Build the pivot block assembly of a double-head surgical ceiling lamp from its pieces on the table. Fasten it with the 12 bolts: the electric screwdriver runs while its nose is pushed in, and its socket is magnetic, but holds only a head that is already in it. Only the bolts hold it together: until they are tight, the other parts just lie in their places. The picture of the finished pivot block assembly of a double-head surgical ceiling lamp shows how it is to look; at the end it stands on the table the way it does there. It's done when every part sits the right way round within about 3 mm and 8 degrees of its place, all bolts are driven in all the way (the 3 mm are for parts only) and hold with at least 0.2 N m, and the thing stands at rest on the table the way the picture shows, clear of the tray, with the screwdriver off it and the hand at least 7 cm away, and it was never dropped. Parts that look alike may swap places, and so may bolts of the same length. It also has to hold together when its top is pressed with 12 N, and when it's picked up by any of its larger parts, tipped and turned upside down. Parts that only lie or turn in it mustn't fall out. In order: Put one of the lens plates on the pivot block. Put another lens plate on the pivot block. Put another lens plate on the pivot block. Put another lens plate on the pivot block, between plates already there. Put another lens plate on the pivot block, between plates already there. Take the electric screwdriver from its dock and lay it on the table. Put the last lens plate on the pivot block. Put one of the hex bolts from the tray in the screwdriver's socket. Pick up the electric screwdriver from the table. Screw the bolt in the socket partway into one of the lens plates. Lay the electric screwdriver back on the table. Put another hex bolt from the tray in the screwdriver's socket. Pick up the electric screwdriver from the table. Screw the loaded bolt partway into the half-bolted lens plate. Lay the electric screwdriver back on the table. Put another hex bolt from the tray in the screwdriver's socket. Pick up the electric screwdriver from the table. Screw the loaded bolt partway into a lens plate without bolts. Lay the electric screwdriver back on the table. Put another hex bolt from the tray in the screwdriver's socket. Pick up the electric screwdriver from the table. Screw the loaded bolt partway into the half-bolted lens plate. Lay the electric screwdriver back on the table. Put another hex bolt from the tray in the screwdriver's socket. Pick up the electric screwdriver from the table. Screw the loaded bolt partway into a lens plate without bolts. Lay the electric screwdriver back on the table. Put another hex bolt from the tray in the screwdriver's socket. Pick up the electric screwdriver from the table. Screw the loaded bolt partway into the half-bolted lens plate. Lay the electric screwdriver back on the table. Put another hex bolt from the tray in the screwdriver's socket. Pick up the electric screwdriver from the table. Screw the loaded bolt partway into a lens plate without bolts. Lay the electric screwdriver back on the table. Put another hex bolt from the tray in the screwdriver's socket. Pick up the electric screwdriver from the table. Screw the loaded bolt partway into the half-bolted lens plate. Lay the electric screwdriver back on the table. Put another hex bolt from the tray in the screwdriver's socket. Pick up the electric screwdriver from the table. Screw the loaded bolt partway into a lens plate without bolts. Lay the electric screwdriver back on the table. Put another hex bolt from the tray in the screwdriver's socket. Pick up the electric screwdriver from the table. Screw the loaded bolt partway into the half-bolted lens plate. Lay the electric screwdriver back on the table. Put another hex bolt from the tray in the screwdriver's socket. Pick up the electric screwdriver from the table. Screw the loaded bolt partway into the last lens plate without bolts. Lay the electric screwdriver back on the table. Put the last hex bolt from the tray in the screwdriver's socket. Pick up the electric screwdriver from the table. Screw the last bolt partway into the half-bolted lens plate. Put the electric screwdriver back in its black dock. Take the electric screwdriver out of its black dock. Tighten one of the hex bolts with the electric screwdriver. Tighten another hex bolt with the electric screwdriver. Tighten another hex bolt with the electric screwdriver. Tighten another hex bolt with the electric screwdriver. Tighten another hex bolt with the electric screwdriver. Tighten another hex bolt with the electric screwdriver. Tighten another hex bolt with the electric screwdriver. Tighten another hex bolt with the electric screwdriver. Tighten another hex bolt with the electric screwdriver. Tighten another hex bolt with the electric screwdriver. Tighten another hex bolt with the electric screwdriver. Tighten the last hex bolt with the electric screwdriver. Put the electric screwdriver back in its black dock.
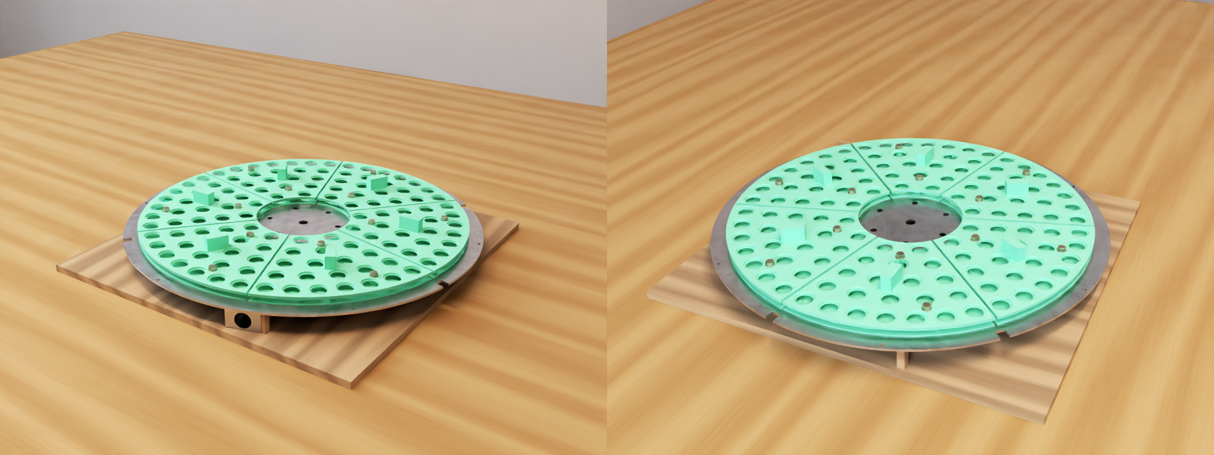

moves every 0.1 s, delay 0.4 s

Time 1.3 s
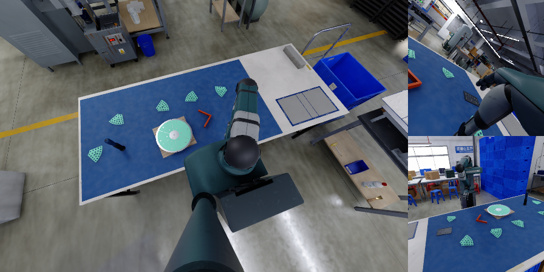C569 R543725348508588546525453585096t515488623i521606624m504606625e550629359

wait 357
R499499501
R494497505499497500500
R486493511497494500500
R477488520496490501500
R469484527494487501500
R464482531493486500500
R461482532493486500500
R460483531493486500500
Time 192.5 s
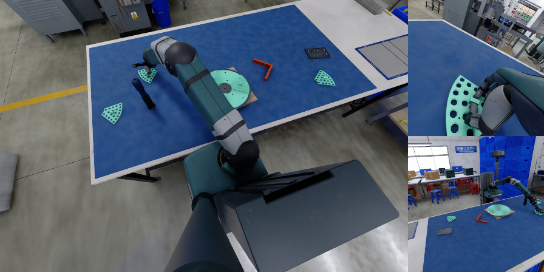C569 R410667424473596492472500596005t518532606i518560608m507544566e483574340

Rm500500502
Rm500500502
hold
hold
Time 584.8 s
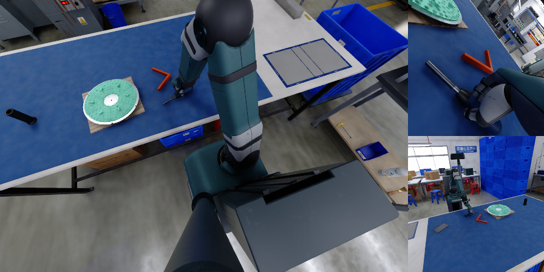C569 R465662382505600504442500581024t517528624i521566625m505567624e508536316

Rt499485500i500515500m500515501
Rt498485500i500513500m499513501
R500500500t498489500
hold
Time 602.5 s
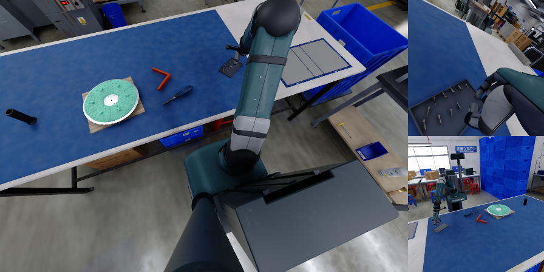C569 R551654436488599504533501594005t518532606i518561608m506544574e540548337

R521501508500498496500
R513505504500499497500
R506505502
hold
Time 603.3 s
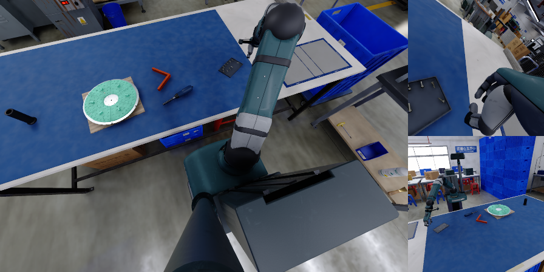C569 R570651444500600502526498596005t518532606i518561608m506544574e547554340

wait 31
R496500498
R490501496500501502500
R481503492501502504500
R473505489501503505500
R468506487500504506500
R466506486500504507500
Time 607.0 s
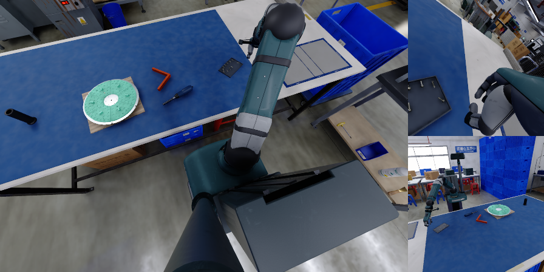C569 R570651443500600502526498596005t518532606i518561608m506544574e546553340

R469509488500503506500
R477513491500502505500
R486515494
R494513497
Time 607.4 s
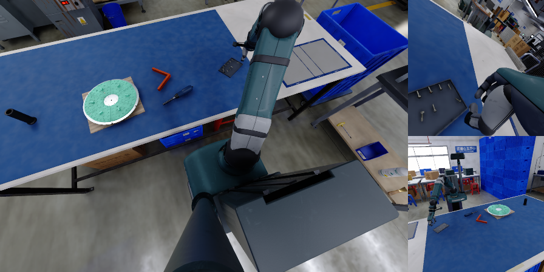C569 R560653439493600503530499595005t518532606i518561608m506544574e543550338

R498509499
hold
hold
hold
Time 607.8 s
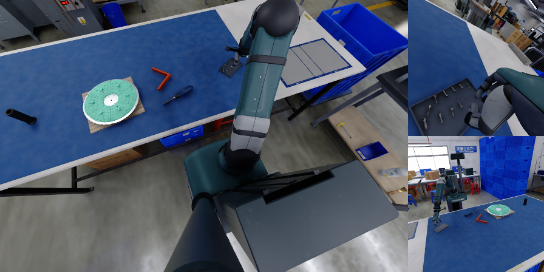C569 R550658435487599504534501594005t518532606i518561608m506544574e540549338

hold
hold
hold
hold
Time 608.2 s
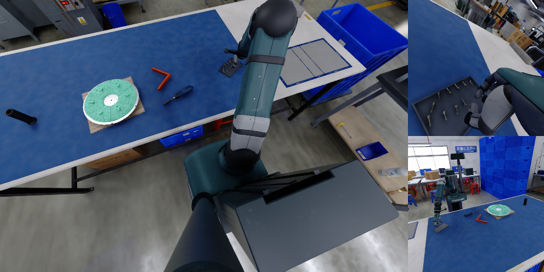C569 R549660435487599504533501594005t518532606i518561608m506544574e540550339

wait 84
R499501500
R497505503
R494510505500499500500
R493513506
R493513506500499500500
R496511505
R498510502
R500507500
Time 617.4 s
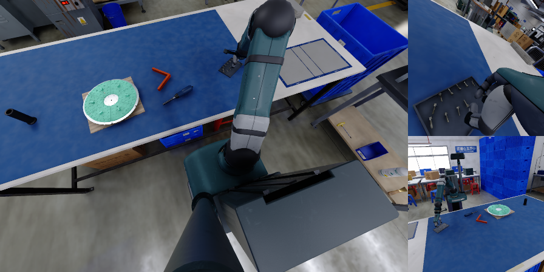C569 R548662436487599503533501594005t518532606i518561608m506544574e539552340

R500505499
hold
R500501500
hold
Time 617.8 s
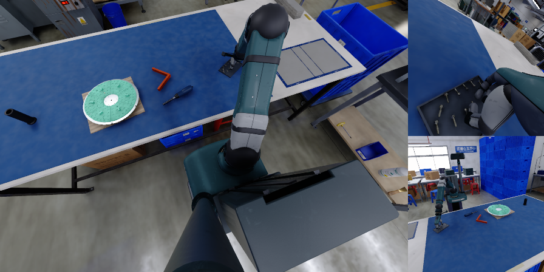C569 R546667438486599503532501595005t518532606i518561608m506544574e539555343

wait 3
Rt500501500
R500501500
R500502500t499501500
hold
Ri500500501
hold
Rt500499501
hold
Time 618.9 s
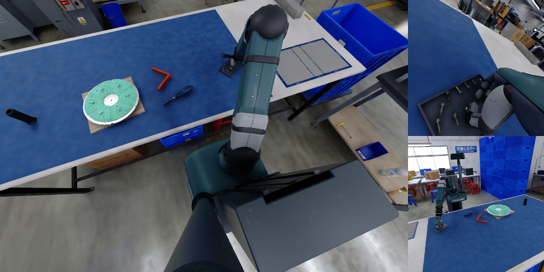C569 R546668438486599504532501595004t517533606i518561607m506544574e539556344

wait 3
Rt500498501
Ri499501501
Rt501499500i499500500
R500502499t500502499i500498499m500500499
Rt501504498i501496498m500500497
hold
R500502500m500500497
Rt500502500m500500497
Ri500499500m500500497
Rm500500497
Rt500501500i500498500m500500497
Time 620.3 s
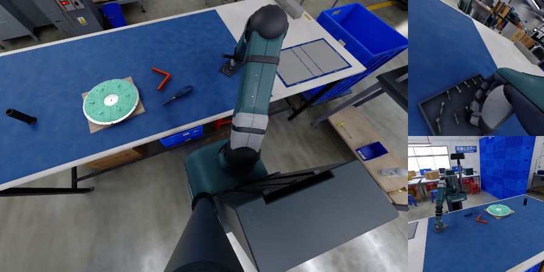C569 R546669438486599503532501595000t518536605i519558606m506544572e539556344

Rt500501500m500500497
Rm500500497
Rt500502500i500499501m500500497
hold
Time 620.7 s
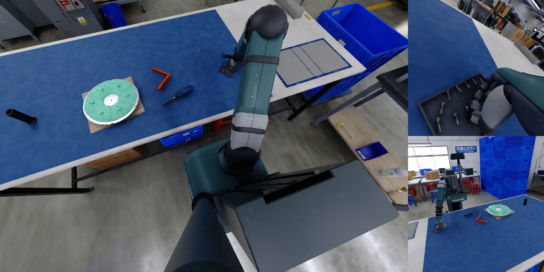C569 R546669438486599503532501595000t518538604i519557605m506544568e539556344

Rm500501498
Rt500502500i500498500
hold
R500500500
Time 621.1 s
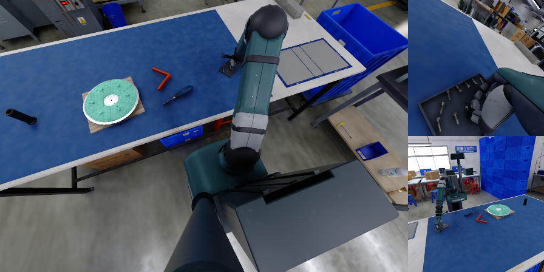C569 R546669438486599503532501595000t518539604i519555605m506544565e539556344

R500498500
R500495500i500498500
R500492500t500502499
R500493500
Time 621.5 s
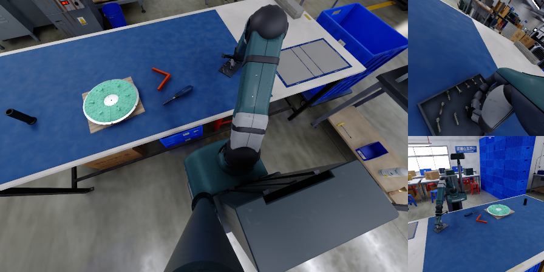C569 R546669438486599504532501595000t518540605i519554606m506545563e539556344

Rt500503499i501497499
hold
hold
hold
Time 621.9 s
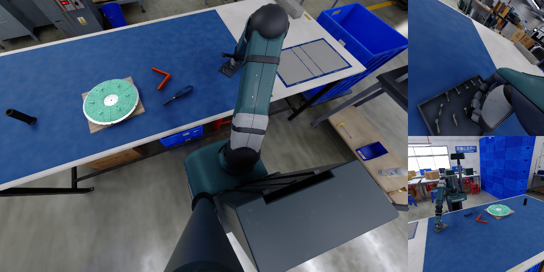C569 R546667438486599503532501595000t518540605i519554607m506545563e539555343

hold
hold
hold
hold
